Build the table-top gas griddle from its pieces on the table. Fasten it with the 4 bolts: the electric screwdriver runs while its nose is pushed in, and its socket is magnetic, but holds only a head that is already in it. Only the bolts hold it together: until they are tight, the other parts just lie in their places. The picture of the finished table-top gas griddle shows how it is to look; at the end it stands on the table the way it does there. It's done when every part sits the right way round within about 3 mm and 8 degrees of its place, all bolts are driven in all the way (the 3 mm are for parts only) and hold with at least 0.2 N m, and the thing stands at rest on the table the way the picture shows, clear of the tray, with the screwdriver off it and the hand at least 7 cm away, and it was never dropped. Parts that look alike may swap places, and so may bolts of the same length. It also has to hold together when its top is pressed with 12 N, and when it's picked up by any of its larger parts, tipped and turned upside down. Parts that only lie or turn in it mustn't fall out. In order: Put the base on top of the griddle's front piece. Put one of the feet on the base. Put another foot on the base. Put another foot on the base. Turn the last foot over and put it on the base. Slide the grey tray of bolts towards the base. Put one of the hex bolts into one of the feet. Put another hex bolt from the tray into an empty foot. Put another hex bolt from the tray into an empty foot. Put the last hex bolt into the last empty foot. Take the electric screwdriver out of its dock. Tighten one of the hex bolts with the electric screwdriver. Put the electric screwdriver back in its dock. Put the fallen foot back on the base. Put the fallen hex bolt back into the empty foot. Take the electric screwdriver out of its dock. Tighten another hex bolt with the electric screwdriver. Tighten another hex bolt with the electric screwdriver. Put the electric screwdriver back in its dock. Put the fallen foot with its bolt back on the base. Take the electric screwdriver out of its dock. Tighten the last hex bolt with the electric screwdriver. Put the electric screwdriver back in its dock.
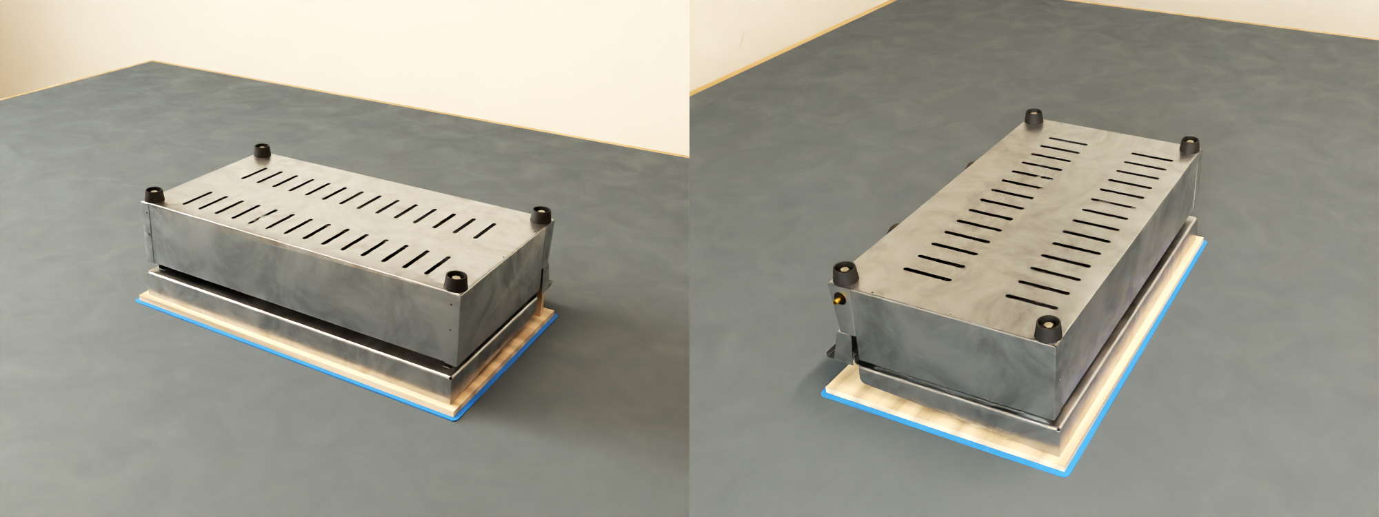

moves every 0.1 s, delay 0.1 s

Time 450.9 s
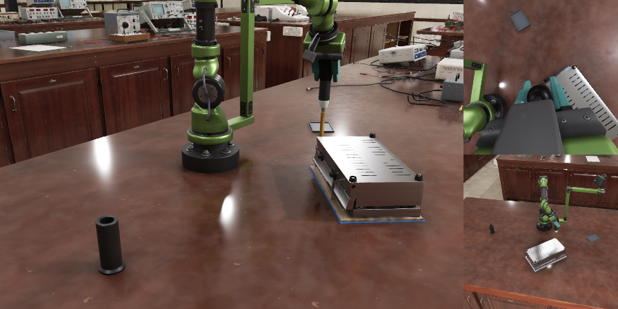C521 R564558544521585548592499461039e483490549

R500499499
R501499499
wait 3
R500500500
hold
hold
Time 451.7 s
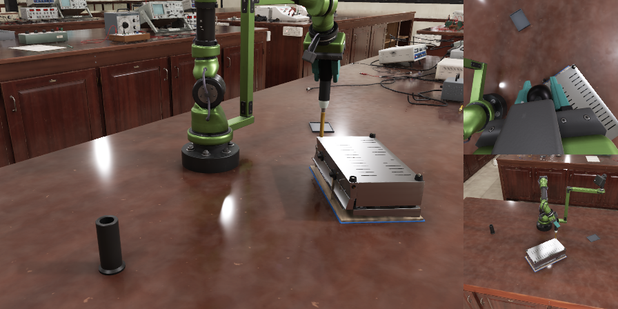C521 R564558543522585548592499461039e484490549

hold
R500500500
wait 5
R500500500
hold
hold
hold
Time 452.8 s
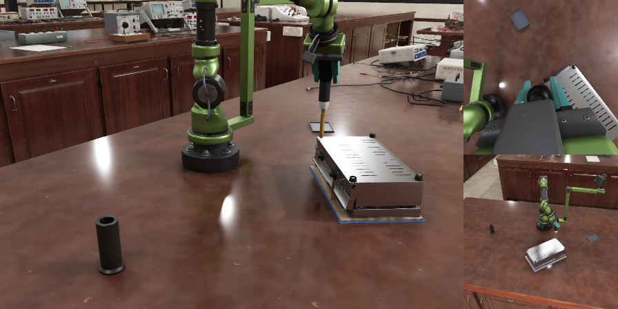C521 R564559544522585548592499461039e484490549

R500500500
hold
hold
hold
hold
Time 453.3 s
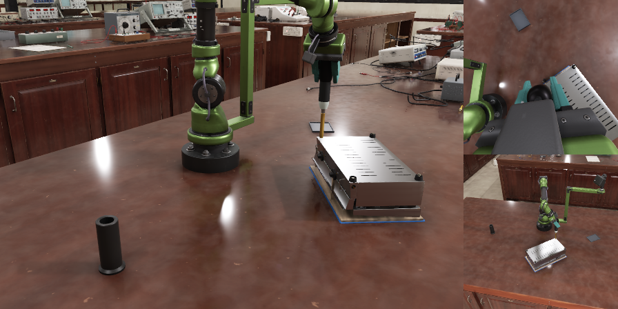C521 R564559544521585548592499461039e484490549

hold
R499501500
hold
hold
R500501500
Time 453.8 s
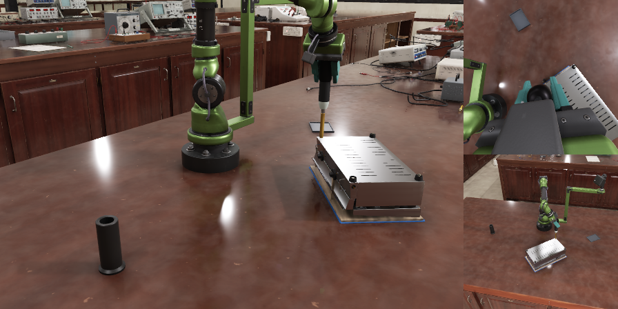C521 R564559544522585548592498461039e484490549

hold
hold
hold
hold
hold
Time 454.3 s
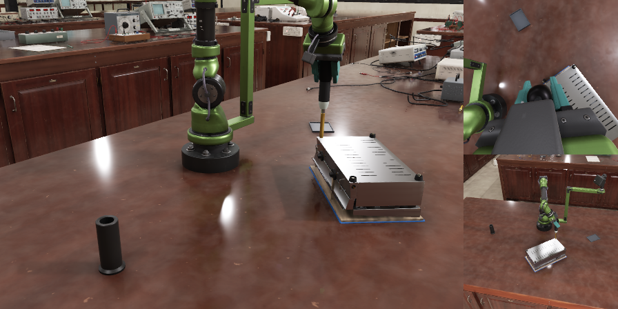C521 R564559544522585548592498461039e484490549

hold
hold
hold
hold
R501501500
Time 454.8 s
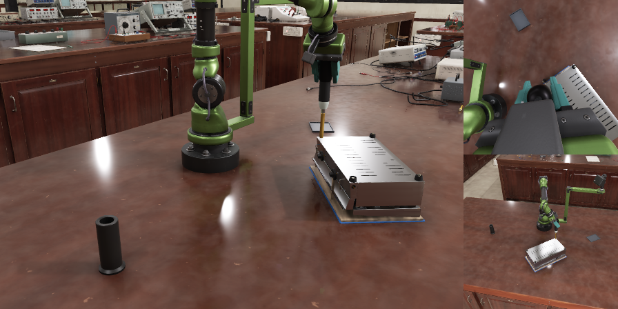C521 R564559544522585548592498461039e484490549

hold
hold
R500502500
hold
hold
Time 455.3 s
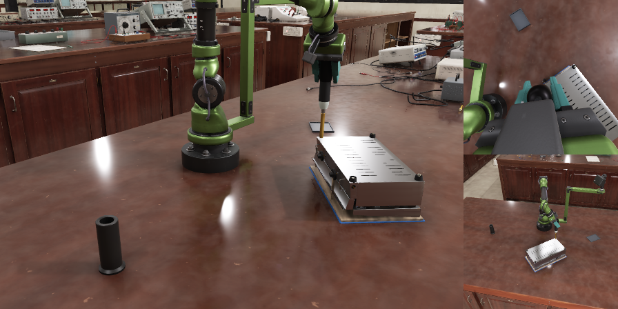C521 R564559544521585548592499461039e484490549

hold
hold
hold
hold
hold
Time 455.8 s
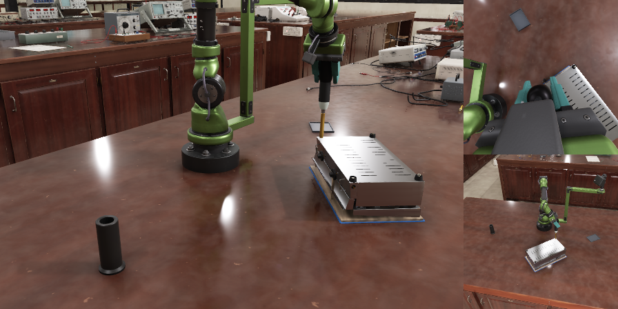C521 R564559544521585548592499461039e484490549

hold
hold
hold
hold
hold
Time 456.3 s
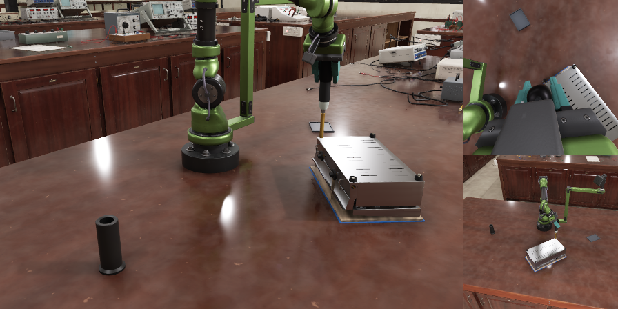C521 R564559544521585548592499461039e484490549

hold
hold
R500502500
hold
hold
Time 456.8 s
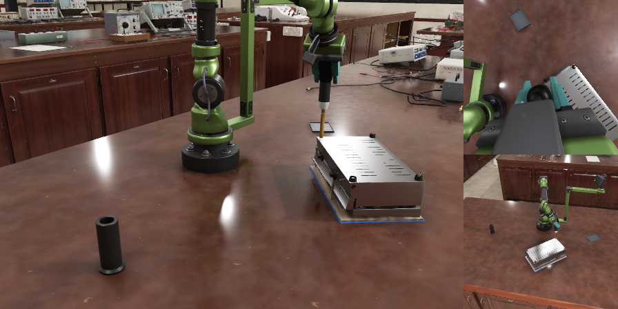C521 R564559544521585548592499461039e484490549

hold
hold
hold
hold
hold
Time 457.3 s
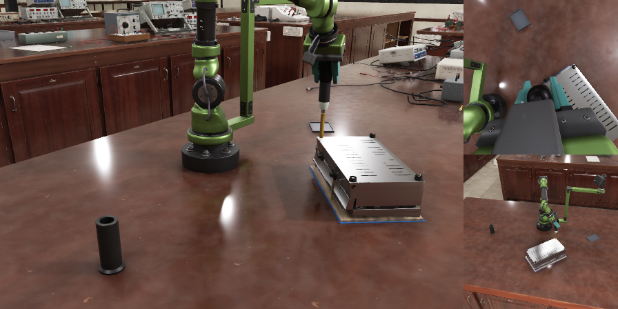C521 R564559544521585548592499461039e484490549

hold
hold
hold
hold
hold
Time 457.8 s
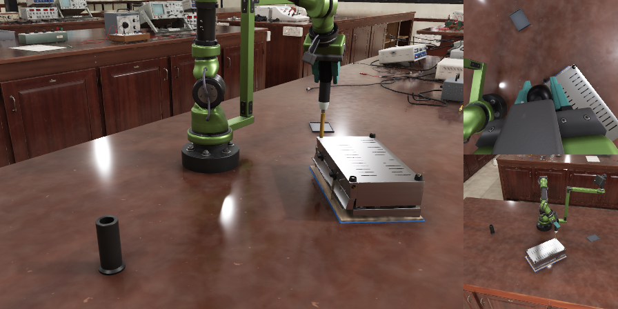C521 R564559544521585548592499461039e484490549

hold
R500502500
hold
hold
hold
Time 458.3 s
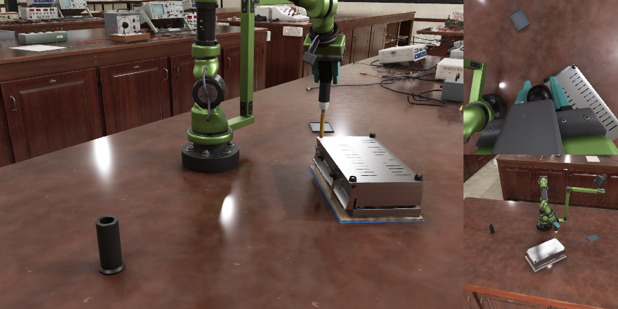C521 R564559544522585548592499461039e484490549

hold
hold
hold
hold
hold
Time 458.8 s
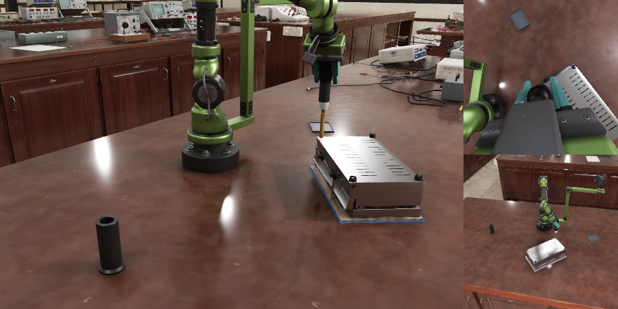C521 R564559544522585548592499461039e484490549

hold
hold
hold
R500500500
R500499500
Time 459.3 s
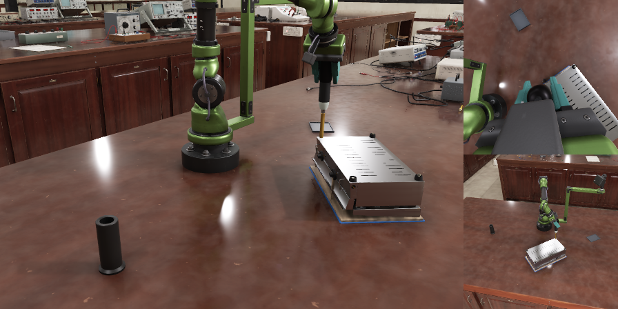C521 R564559544522585548592499461039e484490549

R500497500
R501495500
R501493500
R500493500
R500493500
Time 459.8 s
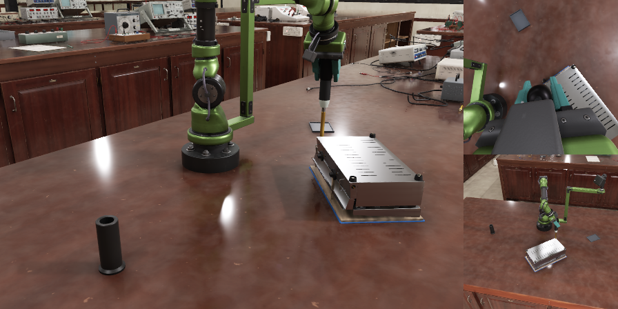C521 R564557543521585548592499461039e484490549

R500494500
R500496500
hold
hold
hold
R500499500
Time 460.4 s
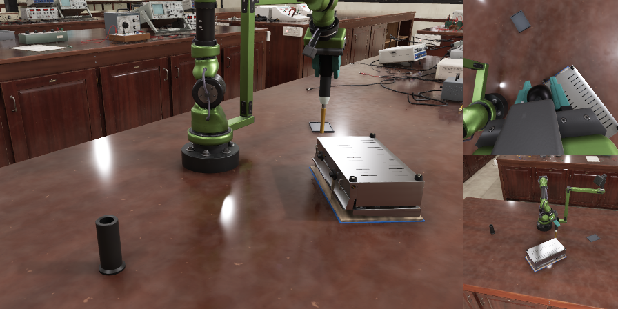C521 R564555544522585548592499461039e483490549

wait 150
R500498500
R500495500
R499490502
R499488508497500501500
R498490519493500503500
R497494530490500505500
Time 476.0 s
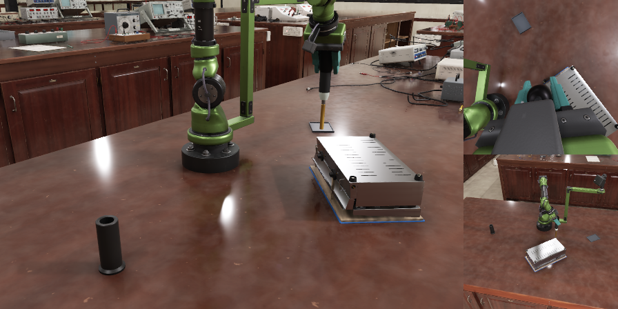C521 R564552546520587546592499461039e480491549

R495499539487500507500
R493503542485500507500
R494504538486500506500
R496503530490500505500
R498500518494500503500
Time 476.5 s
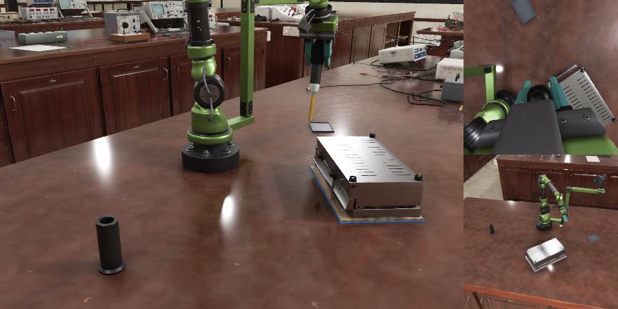C521 R561552566510597523592500462039e478491551

R499499508
hold
hold
hold
hold
hold
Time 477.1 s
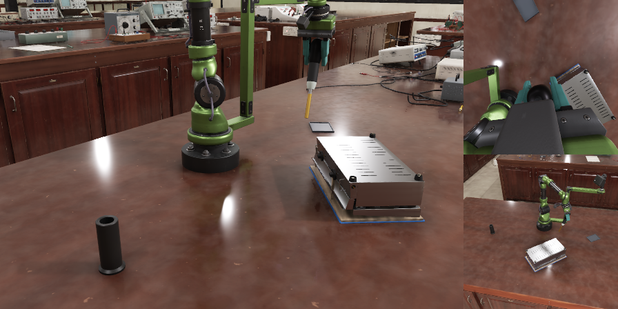C521 R560553569508598520592500462039e478491551

hold
R500499500499500500500
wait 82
R500499498
R502499496500501501500
R507500485499505501500
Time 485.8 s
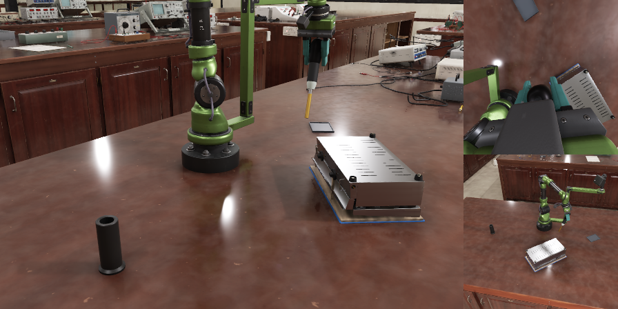C521 R561553569508598519592500461039e479491551

R512500473499509501500
R516500461498512501500
R518500453498514501500
R516500449497515501500
R513500447497516501500
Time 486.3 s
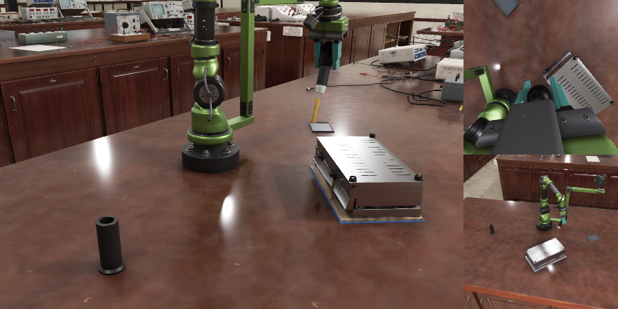C521 R568553550510598515583501444039e487490551

R509500446497515501500
R505500445498515502500
R501500446498515502500
R498500446498514502500
R494500446498514502500
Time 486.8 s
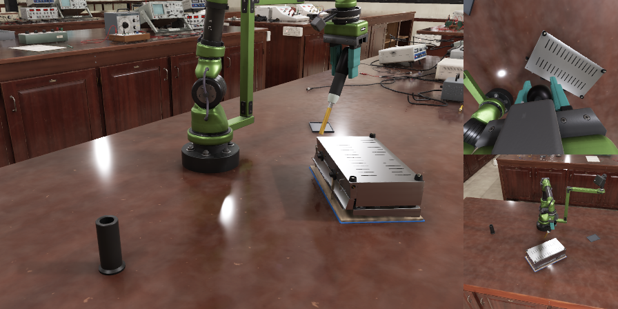C521 R571553522510599509564500423039e496491548

R490500447498514502500
R487499448498513502500
R485499448498513502500
R482500449499513501500
R479500451499513501500
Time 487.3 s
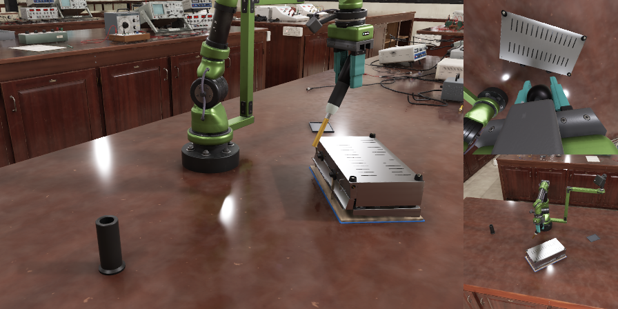C521 R565554493508600504543500410039e503493542

R476500452499513501500e512505488
R474500454500512500500
R471500456500512499500
R467500457499512499500
R465500458499512499500
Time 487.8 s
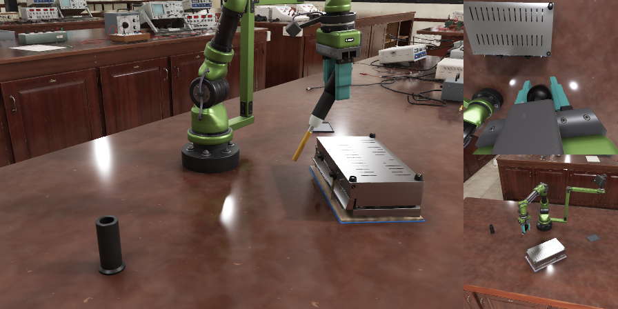C521 R552554468509600502521500402039e507496534

R464500460500512499500
R462499463500512498500
R461499465500512497500
R459500467499512497500
R458500468499511497500
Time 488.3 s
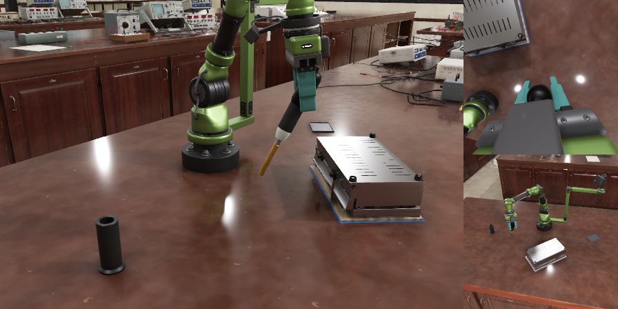C521 R532554448513599500499500400039e506499523

R456499471499511496500
R455499474499511495500e492507481
R454499476499511495500
R453500477499511495500
R451500480498511494500
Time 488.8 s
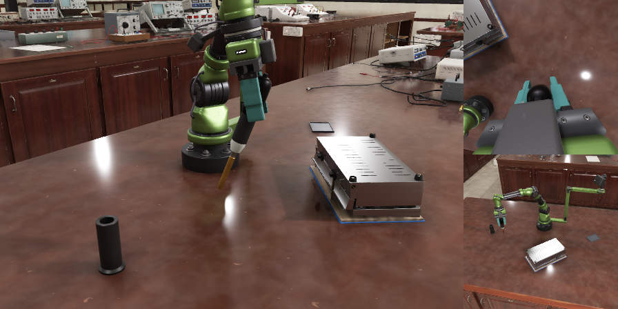C521 R508554433521598495479500402039e501503512

R451500482497511494500
R450499485497511494500
R449499487497510494500
R449499489497510493500
R449499491496510493500
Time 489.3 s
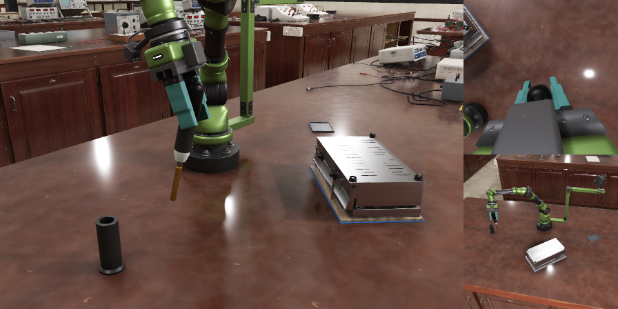C521 R481555424531594485460499408039e489506505

R448499494496510493500
R448499497496510493500
R450499498495510493500e478509491
R454499497495510494500e483513487
R470499494497507496500
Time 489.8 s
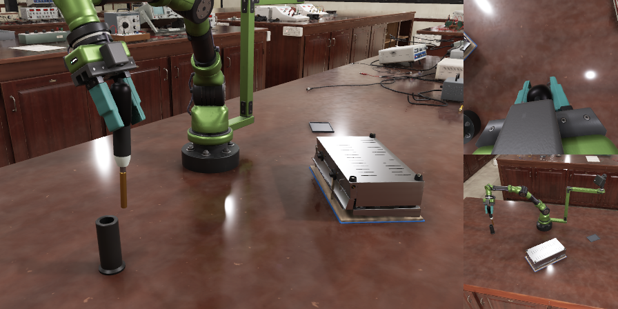C521 R454554422540587471444499417039e477511500

R486500493498504497500e494510490
R499502493
R505506494
R505512496
R502519498
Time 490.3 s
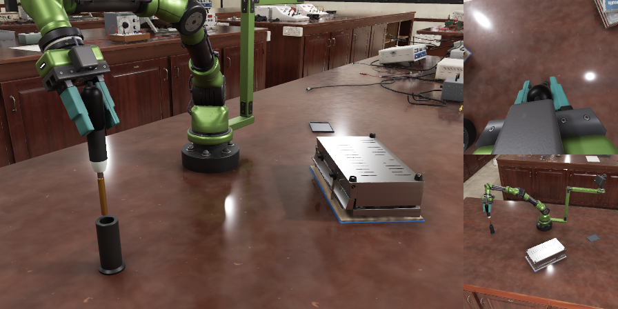C521 R449556418542585467439499420039e476514496

R500525500
R500530501
R500531501
R500530500
R500526500
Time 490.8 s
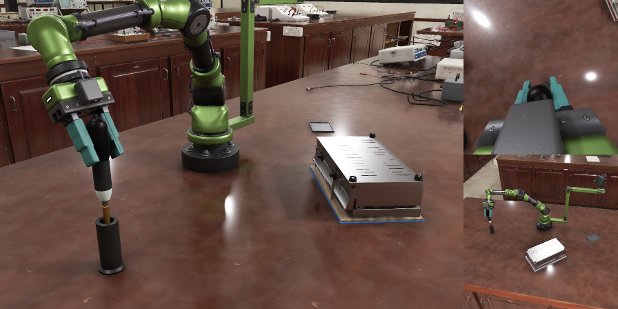C521 R450571418542585467439499420039e478516494

R500521500
R500514500e504505495
R500509500
R500505501
R499502501
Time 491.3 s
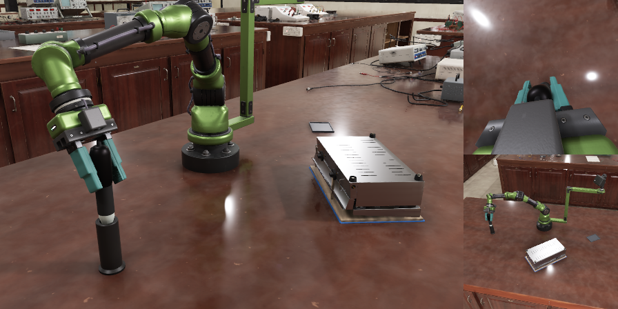C521 R450581418542585467439499420039e479518492

hold
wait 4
R500500500500501500523
hold
R500500500500500500500
R500500500
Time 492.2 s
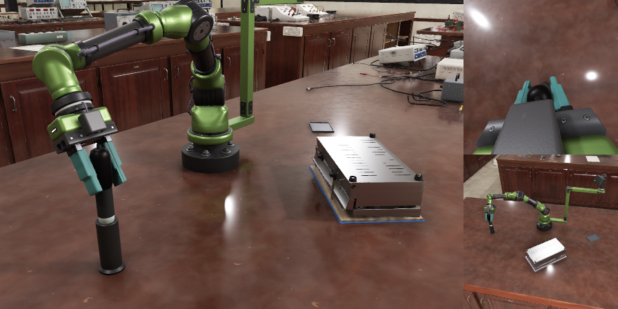C521 R450581418541585467439499421053e479518492

hold
hold
R499499501
R497495502
R495489504
R491482507
